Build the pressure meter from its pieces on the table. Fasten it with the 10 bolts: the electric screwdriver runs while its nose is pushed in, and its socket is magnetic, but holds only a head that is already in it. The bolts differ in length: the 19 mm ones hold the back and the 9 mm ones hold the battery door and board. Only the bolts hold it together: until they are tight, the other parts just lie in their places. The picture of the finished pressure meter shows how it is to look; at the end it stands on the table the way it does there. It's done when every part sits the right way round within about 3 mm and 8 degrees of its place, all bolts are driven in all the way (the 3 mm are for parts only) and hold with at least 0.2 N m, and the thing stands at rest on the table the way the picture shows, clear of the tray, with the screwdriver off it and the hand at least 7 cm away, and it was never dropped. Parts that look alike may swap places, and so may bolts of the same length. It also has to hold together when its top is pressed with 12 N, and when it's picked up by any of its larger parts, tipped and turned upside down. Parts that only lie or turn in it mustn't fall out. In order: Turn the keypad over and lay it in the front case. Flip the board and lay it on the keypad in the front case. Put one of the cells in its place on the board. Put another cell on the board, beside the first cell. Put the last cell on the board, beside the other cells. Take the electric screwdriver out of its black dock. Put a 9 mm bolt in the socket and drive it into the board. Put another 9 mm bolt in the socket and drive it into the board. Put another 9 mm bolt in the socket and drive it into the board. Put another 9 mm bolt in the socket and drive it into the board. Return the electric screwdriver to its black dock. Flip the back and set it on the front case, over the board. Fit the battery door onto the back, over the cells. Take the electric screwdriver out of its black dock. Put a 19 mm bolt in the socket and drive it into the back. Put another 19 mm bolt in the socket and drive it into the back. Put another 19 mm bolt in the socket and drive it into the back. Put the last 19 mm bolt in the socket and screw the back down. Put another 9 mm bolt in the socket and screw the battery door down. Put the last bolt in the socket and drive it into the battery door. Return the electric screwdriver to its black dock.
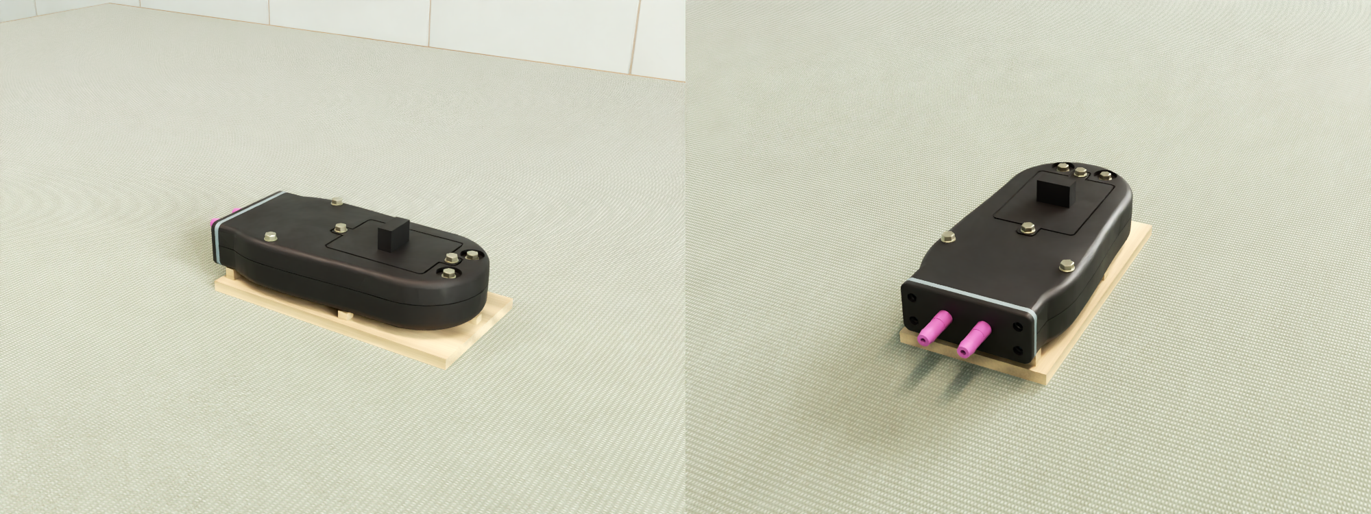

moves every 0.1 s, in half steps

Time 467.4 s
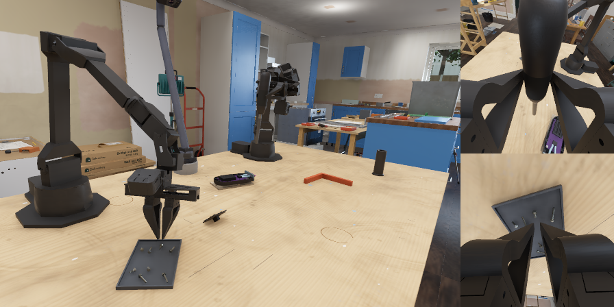C514 R472580376497598482599500483008 L531505458442533426419489558032

R498526504
R498526504499492501500
R499524501499494501500
R499520501499494501500
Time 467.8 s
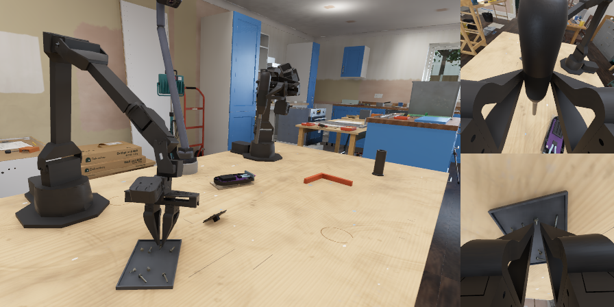C514 R471584376497598482599501487008 L531505458442533426419489558032

R499516501
hold
R501506501
hold
hold
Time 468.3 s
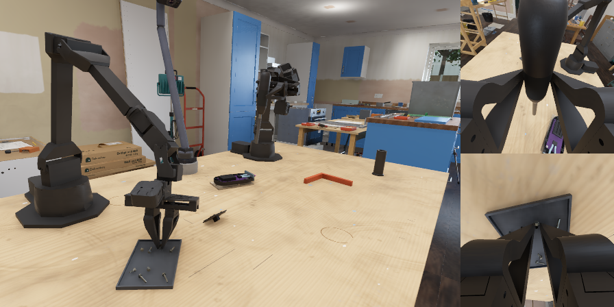C514 R471586376497598482599501488007 L531505458442533426419489558032

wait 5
R500502500
R504492499500500497500
R507482496497500494493
R509480495
hold
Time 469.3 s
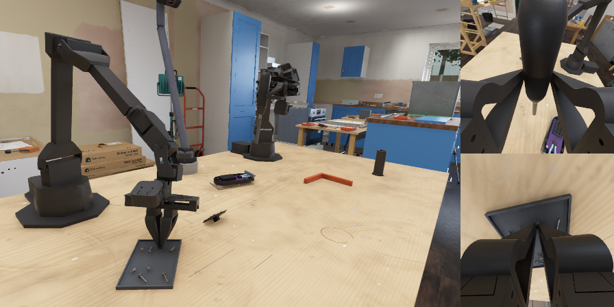C514 R471586376497598482599501488001 L531505458442533426419489558032

hold
R509480495
hold
hold
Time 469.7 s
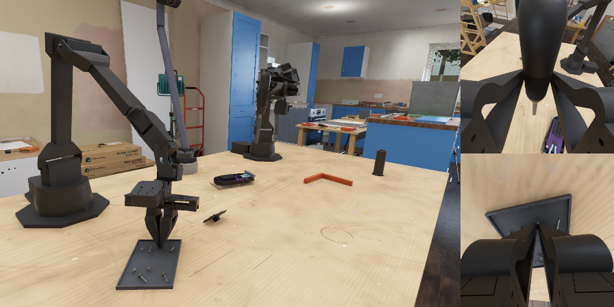C514 R471586376497598482599501488002 L531505458442533426419489558032

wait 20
R509480495
R512474495496500493500
R514464495
R514448495498498491500
R516430497495496491500
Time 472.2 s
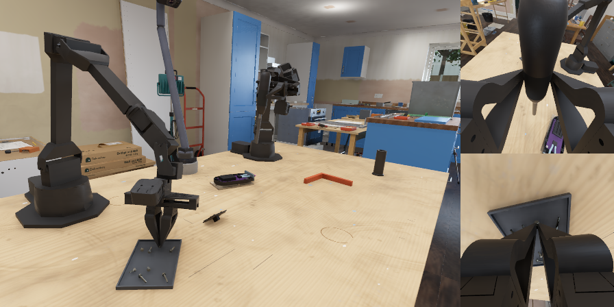C514 R471584376497598482599501488002 L531505458442533426419489558032

R515416502495486494500
R509410510493474498500
R501418526491454505500
R491432538489436512500
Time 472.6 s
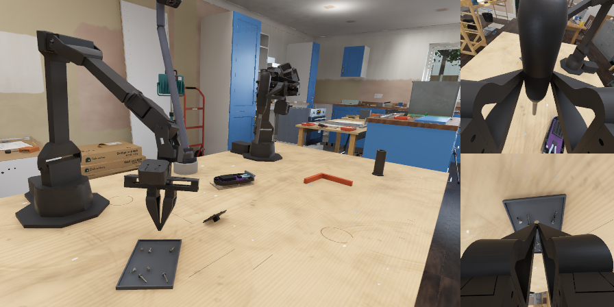C514 R471575379496598480600505504002 L531505458442533426419489558032

R485446546488422519500
R476458551487412525500
R473466551487408528500
R473466548486406529500
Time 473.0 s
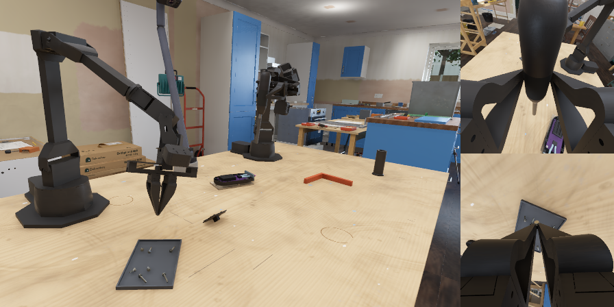C514 R468571385493596473589518543002 L531505458442533426419489558032

R475466544484406527500
R475466541484408527500
R474468537484408530500
R474468534484408530500
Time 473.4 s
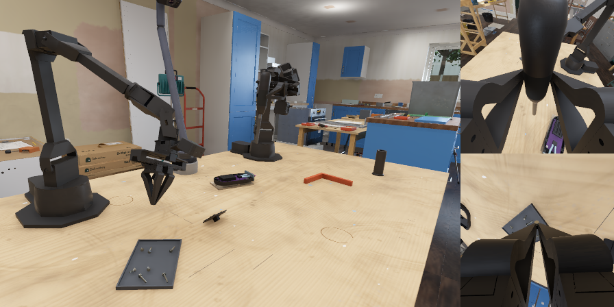C514 R463568393493592462546537581002 L531505458442533426419489558032

R474468531483410532500
R474468528483412532500
R479468524481412533500
R486468523480414534500
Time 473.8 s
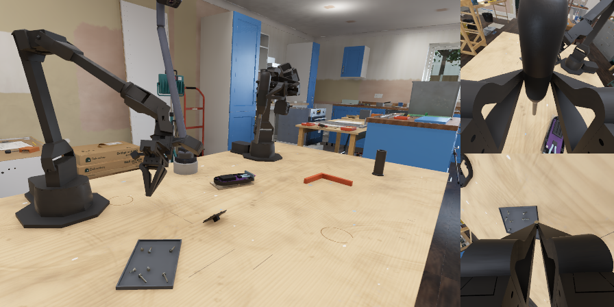C514 R460565397495588453502547588002 L531505458442533426419489558032

R508466527478416533500
R535464530478418533500
R567460539478422530500
R599458548477424526500
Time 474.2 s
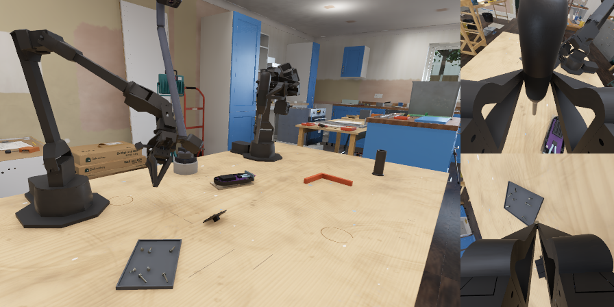C514 R464561402503581442450552569002 L531505458442533426419489558032

R619458558477428523500
R628460568477430523500
R629462578475432523500
R627464585475434523500
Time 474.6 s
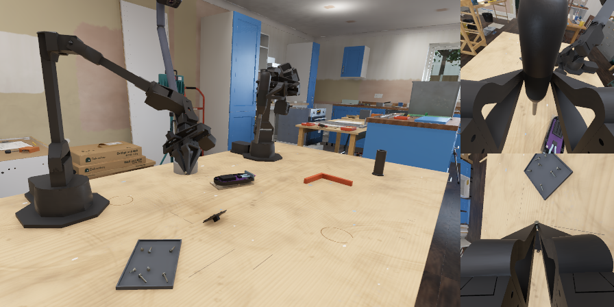C514 R482556412516575436421549538002 L531505458442533426419489558032

R621468593472434522500
R616470597470436521500
R609474607470438521500
R604476614469440520500
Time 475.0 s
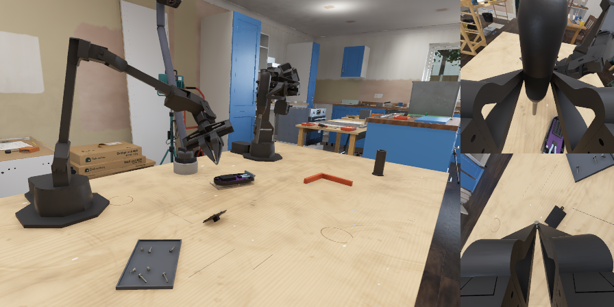C514 R499553427528569433408539501002 L531505458442533426419489558032

R595480622468440521500
R588482625466440519500
R579484631465442518500
R572484632464444516500
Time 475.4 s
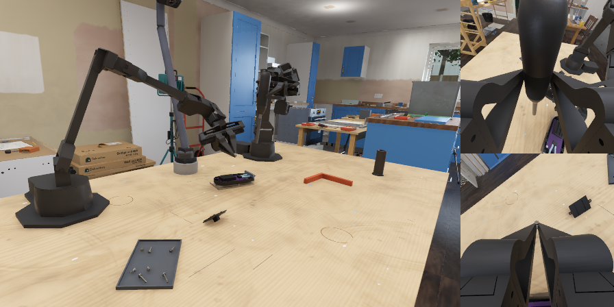C514 R512552445542561433409524465002 L531505458442533426419489558032

R562486632464448516500
R554490629465450515500
R548490610468458512500
R543490587474466507500
